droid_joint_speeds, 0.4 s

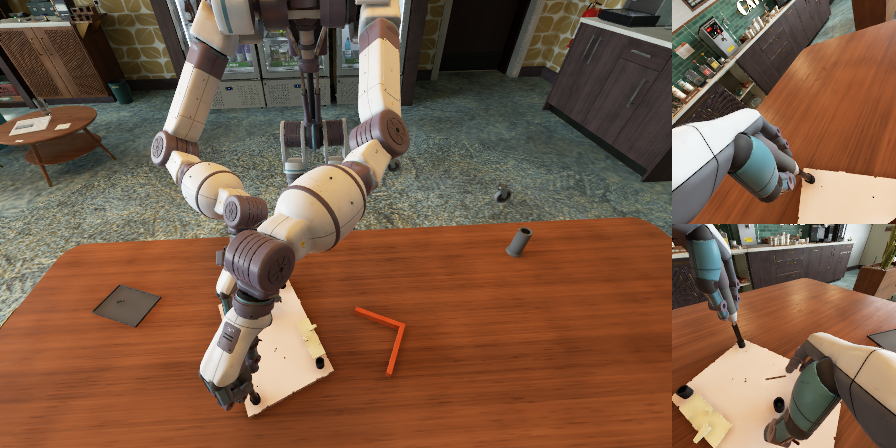R joints 32 33 -44 102 5 -73 110, 693 -151 809, 32 41 -86, 63 -77 -13, 61, tips 22 2 153, 22 113 155, 9 54 92. L joints 67 -1 -50 49 32 -59 7, 885 -129 896, 0 8 -100, -86 51 5, 17, tips 23 -38 153, 34 -81 154, 8 -70 152. Torso joints 555. Base. Camera 1112 38 1487, -73 3 -68, 5 100 -2

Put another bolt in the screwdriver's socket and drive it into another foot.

[0.00, 0.00, 0.00, 0.00, 0.00, 0.00, 0.00, 0.49, 0.000, 0.000, 0.000, 0.000, 0.000, 0.000, 0.000, 0.000, 0.000, 0.00, 0.00, 0.00, -0.01, 0.00, 0.01, 0.00, 0.98, 0.000, 0.000, 0.000, 0.000, 0.000, 0.000, 0.000, 0.000, 0.000, -0.001, 0.000, 0.000, 0.000]
